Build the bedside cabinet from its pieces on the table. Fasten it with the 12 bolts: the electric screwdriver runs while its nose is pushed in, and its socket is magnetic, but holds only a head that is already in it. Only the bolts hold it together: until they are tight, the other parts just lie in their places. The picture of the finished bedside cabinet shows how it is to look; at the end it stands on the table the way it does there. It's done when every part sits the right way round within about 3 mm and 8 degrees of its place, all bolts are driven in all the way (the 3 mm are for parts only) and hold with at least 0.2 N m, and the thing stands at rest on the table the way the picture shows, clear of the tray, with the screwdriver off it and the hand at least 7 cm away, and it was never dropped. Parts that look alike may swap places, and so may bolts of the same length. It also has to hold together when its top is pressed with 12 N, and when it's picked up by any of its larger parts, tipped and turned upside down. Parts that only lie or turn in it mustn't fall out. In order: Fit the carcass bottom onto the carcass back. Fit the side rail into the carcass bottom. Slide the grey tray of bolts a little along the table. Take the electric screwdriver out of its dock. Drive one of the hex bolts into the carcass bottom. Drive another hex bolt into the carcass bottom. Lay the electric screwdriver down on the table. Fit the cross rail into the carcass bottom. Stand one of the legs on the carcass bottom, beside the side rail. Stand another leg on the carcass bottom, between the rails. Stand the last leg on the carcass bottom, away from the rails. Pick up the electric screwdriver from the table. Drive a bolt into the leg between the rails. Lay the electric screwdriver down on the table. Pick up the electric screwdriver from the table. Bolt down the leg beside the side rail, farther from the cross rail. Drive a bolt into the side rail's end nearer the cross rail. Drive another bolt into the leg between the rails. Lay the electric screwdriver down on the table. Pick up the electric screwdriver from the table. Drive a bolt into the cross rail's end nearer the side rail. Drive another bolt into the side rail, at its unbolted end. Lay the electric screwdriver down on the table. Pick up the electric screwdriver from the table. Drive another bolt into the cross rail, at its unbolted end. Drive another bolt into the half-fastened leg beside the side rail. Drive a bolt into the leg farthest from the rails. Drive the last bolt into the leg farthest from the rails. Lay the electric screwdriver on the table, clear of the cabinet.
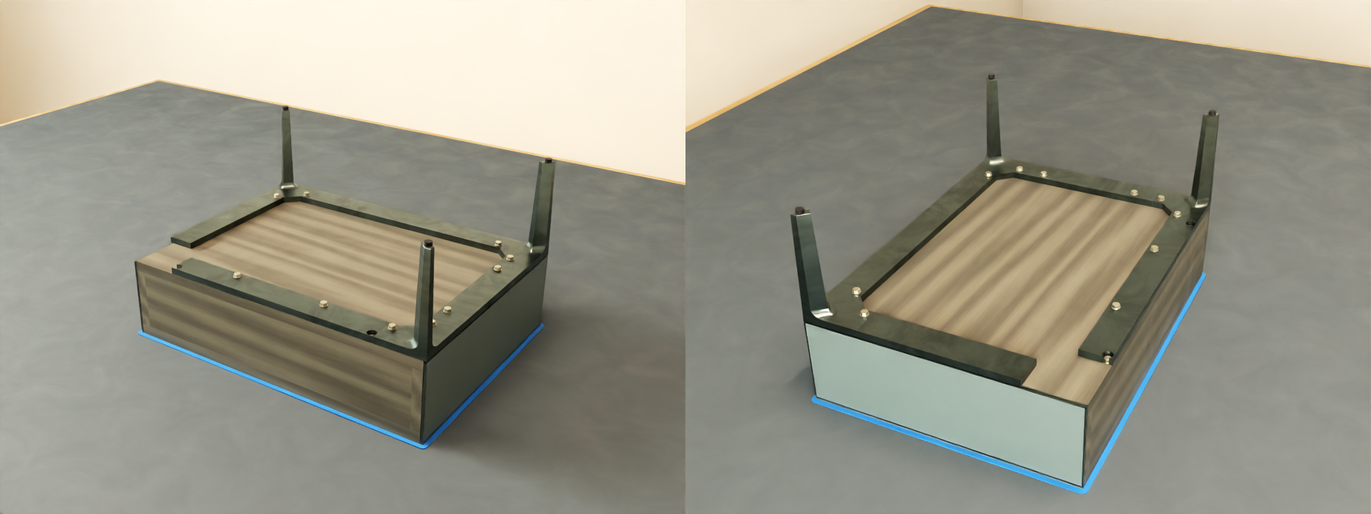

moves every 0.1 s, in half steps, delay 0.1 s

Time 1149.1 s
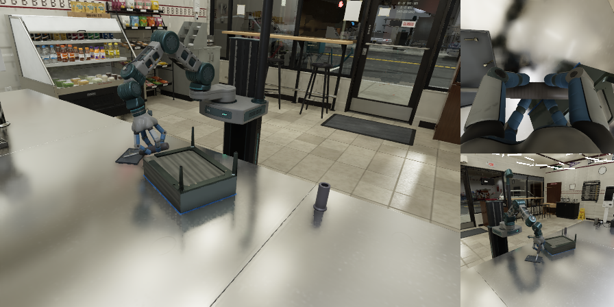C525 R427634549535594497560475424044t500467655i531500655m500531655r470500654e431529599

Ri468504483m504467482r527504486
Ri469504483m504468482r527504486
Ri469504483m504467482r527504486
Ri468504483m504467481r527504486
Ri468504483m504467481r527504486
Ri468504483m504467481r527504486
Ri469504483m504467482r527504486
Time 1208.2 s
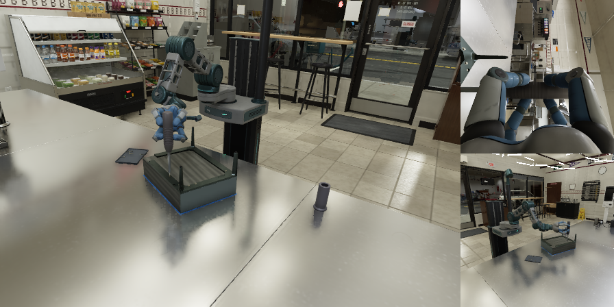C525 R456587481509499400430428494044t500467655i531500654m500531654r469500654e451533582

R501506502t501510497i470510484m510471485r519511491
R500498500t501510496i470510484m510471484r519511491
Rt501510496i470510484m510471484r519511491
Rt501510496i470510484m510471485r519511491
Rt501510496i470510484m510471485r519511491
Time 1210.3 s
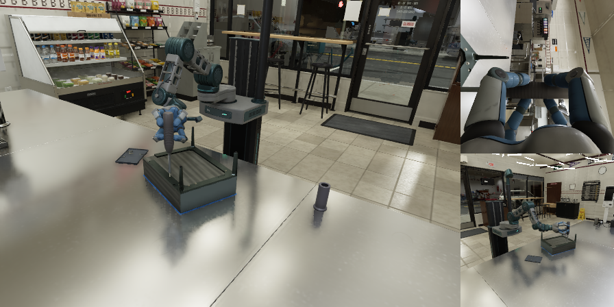C525 R456587482509499400431428495044t500467655i531500654m500531654r469500654e450534581

R504506498t501510496i470510484m510471485r519511491
R504506500t501510496i470510484m510471484r519511491
R505506502t501510496i470510484m510471484r519511491
R504504503t501510496i470510484m510471485r519511491
R500500504t501510496i470510484m510471485r519511491
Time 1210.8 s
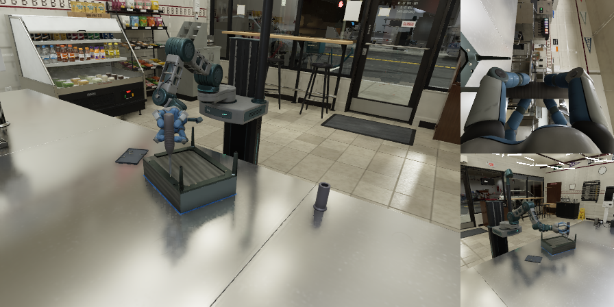C525 R457589481509499400431428494044t500467655i531500654m500531654r469500654e450534581

R498500505t501510496i470510484m510471485r519511491
R497504504t501510496i470510484m510471485r519511491
R496506502t501510496i471510484m510471485r519511491
R496506500t501510496i471510484m510471485r519511491
R497508499t501510496i470510484m510471485r519511491
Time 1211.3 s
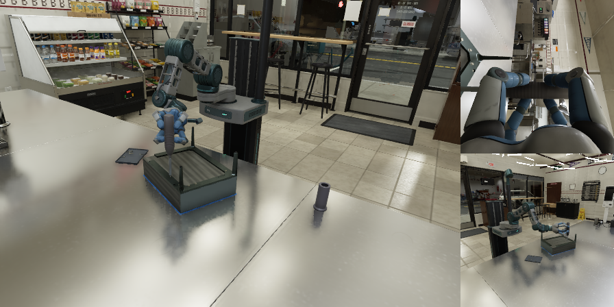C525 R456589482509499400430428495044t500467655i531500654m500531654r469500654e449536581

R502508499t501510496i470510484m510471485r519511491
Rt501510496i470510484m510471485r519511491
Rt501510496i470510484m510471485r519511491
Rt501510497i470510484m510471485r519511491
Rt501510497i470510484m510471485r519511491
Rt501510496i470510484m510471485r519511491
Rt501510496i470510484m510471485r519511491
R500506500t501510496i470510484m510471485r519511491
R500508500t501510496i470510484m510471485r519511491
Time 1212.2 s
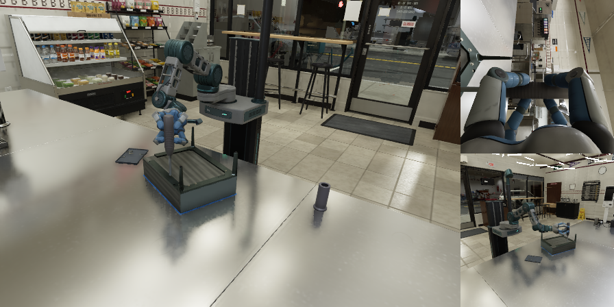C525 R456590482509499400430428495044t500467655i531500654m500531654r469500654e449536580

Rt501510496i470510484m510471485r519511491
R500508500t501510496i470510484m510471485r519511491
Rt501510496i470510484m510471485r519511491
R500508500t501510496i470510484m510471485r519511491
Rt501510497i470510484m510471485r519511491
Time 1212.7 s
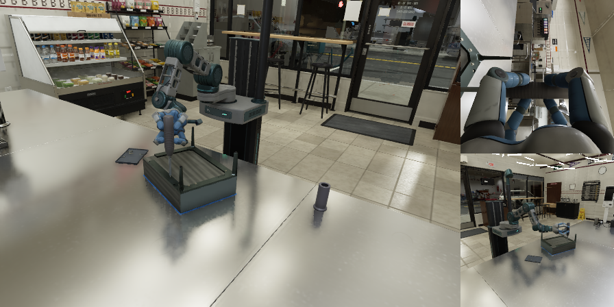C525 R456590482509498400430429495044t500467655i531500654m500531654r469500654e449537580

R501510502t501510497i470510484m510471485r519511491
Rt501510496i470510484m510471485r519511491
R500508500t501510496i470510484m510471485r519511491
Rt501510496i470510484m510471485r519511491
R500508500t501510496i470510484m510471485r519511491
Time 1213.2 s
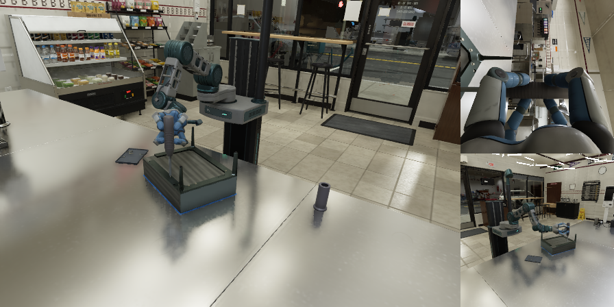C525 R456590482509498400430428495044t500468655i531500654m500531654r469500654e449537580

Rt501510496i470510484m510471485r519511491
Rt501510496i470510484m510471485r519511491
R500510500t501510496i470510484m510471485r519511491
Rt501510496i470510484m510471485r519511491
Rt501510497i470510484m510471485r519511491
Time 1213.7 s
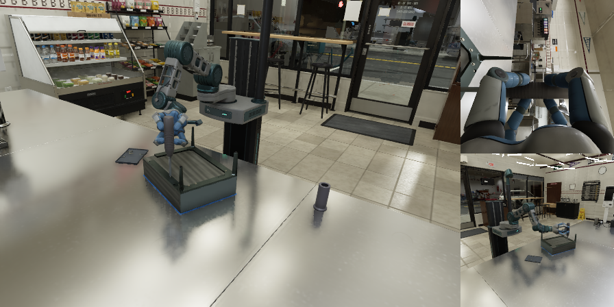C525 R456591481509498400430428495044t500468655i531500654m500531654r469500654e449537580

Rt501510497i470510484m510471485r519511491
Rt501510497i470510484m510471485r519511491
Rt501510496i470510484m510471485r519511491
Rt501510496i470510484m510471485r519511491
Rt501510496i470510484m510471485r519511491
